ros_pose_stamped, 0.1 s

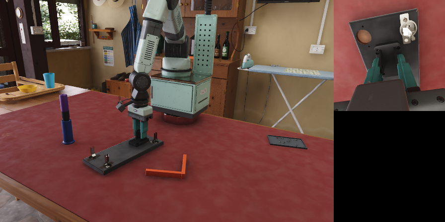R 383 19 819, 0 -1 -100, 15 99 -1, 30. Camera 1125 572 1240, -82 -47 -33, -51 86 2
pose: {position: {x: 0.3828, y: 0.0186, z: 0.8186}, orientation: {x: -0.077, y: -0.997, z: 0.003, w: 0.001}}
gripper: {position: 0.0300}

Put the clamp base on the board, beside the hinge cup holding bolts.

pose: {position: {x: 0.3838, y: 0.0191, z: 0.8163}, orientation: {x: -0.076, y: -0.997, z: 0.003, w: 0.001}}
gripper: {position: 0.0000}
